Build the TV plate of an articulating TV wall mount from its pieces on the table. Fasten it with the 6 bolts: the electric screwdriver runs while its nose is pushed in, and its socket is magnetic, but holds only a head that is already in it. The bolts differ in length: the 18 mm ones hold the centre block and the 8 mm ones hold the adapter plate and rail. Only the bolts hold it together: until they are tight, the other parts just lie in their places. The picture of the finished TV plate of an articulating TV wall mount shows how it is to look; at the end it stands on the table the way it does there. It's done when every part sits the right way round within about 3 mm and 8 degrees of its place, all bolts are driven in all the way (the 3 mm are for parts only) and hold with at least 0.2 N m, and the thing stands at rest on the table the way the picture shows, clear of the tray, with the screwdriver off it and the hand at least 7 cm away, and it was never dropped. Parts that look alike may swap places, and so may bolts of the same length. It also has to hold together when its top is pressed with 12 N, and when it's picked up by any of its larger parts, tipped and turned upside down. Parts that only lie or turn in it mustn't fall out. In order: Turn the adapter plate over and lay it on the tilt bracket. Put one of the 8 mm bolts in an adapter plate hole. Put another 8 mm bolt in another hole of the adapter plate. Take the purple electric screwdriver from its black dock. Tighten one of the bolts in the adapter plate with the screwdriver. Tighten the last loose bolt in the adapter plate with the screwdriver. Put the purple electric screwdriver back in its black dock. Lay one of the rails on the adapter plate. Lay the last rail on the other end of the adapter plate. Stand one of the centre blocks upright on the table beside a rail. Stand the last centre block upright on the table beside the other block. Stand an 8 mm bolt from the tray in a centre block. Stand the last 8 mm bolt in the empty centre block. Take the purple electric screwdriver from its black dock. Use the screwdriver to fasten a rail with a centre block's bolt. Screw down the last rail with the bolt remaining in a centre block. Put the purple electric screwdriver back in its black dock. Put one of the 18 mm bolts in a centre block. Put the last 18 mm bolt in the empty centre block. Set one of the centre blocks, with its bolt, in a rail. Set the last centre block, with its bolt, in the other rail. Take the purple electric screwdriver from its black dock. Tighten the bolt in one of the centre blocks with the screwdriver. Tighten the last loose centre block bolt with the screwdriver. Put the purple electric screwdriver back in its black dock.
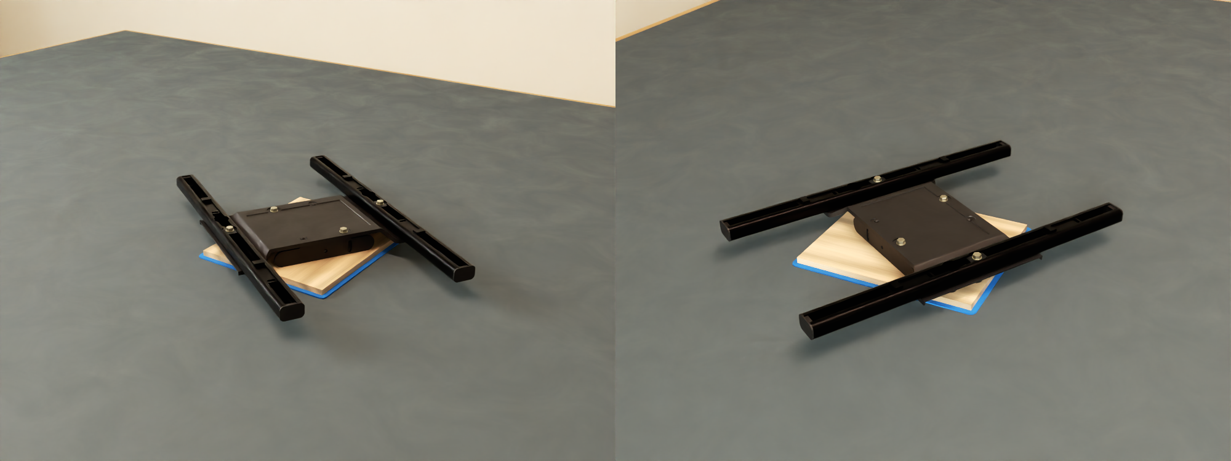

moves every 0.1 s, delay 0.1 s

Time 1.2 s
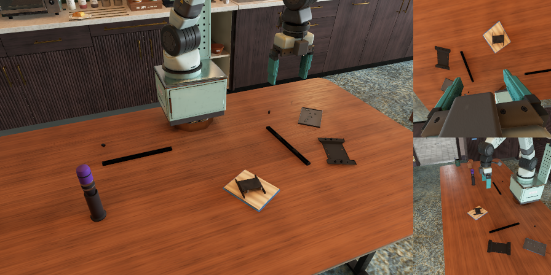C536 R558595447500600500406500466094e504509502

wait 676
R503503500499500500500
R507508501498501499500
R514515503496503499500
R520521504494504498500
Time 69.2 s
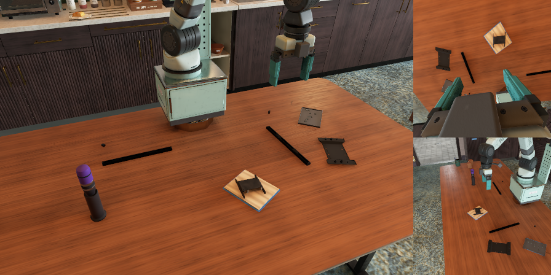C536 R560597448501600498406500467094e505509502

R527528506491504497500
R532534507490505497500
R536537508489506497500
R537539508488507497500
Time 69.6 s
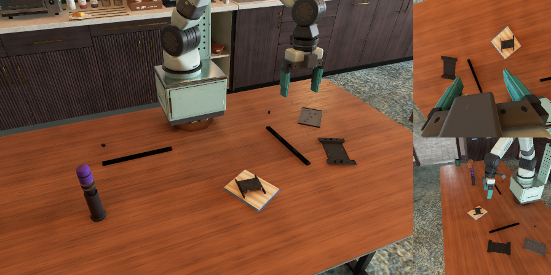C536 R572609450504599486404500473094e512511503

R538538510488506497500
R538539511488506497500
R537538511488506498500
R535537513488506498500
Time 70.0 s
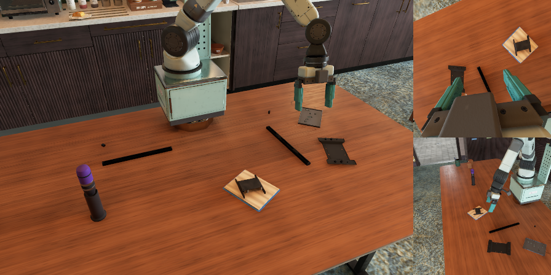C536 R587625454505595469402500482094e527519507

R535536515488506498500
R535536516488506498500
R534535517488506499500
R534535520488506499500
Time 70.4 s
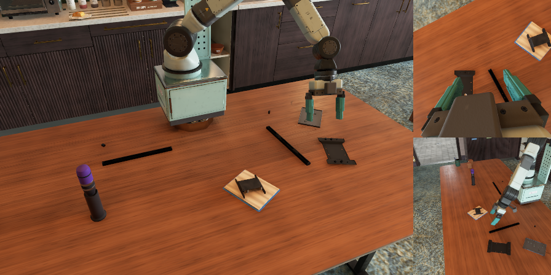C536 R601640461504589454400500491094e545533519

R533534521488506499500
R532533521489506499500
R532534523489505500500
R530533522489505500500
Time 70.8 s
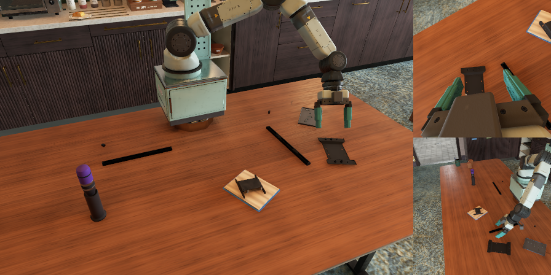C536 R615655469500580440400500500094e559553535

R526533521490505500500
R521530516492504500500
R514525511495502500500
R506520505497501500500
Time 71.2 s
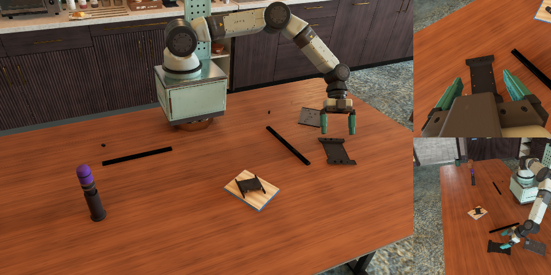C536 R625667477495572431400500507094e565577542

R502514502
hold
hold
hold
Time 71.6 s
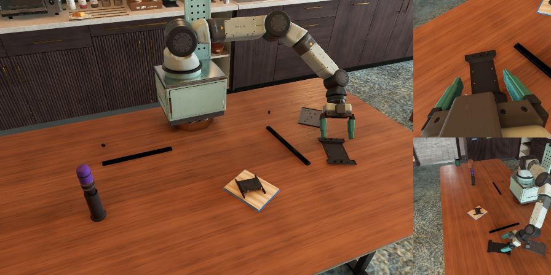C536 R626672478495571429400500507094e566584543

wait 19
R500501499
R500504499
R500505500
R500506500
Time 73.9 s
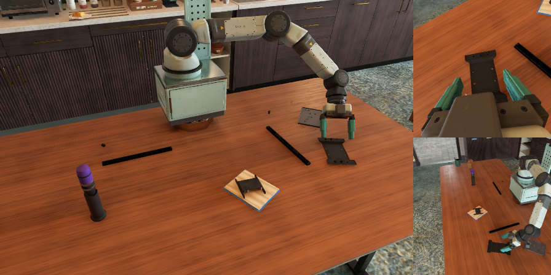C536 R626673478495571429400500507094e566585542

R500506500
R499507499
R500506500
R500505500
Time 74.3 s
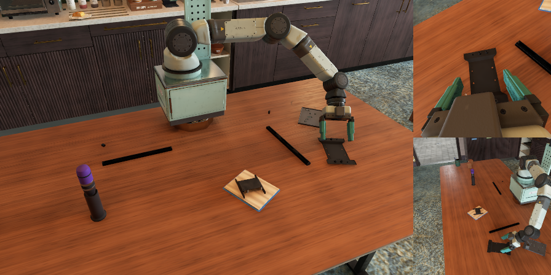C536 R626675478495571429400500507094e566587542

R500505500
R500506500
R500506500
R500506500
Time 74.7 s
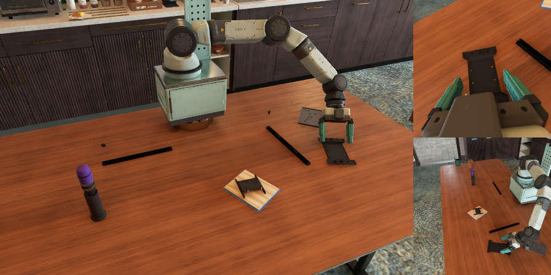C536 R626677478495571429400500507094e566589542

R500506499
R500506500
R500505500
R500505500
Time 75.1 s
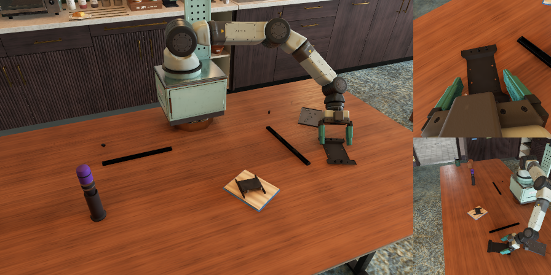C536 R626680478495571429400500507094e566591541

R500505500
R500505500
R500504500
hold
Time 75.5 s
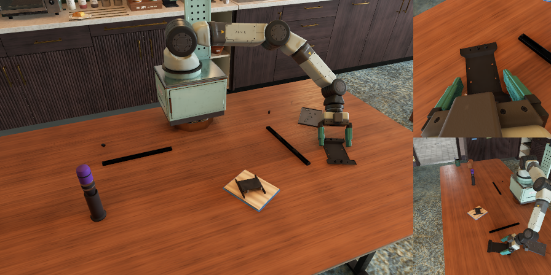C536 R626682478495571429400500507094e566593541

R500502500
R500502500
R500502500
R500502500
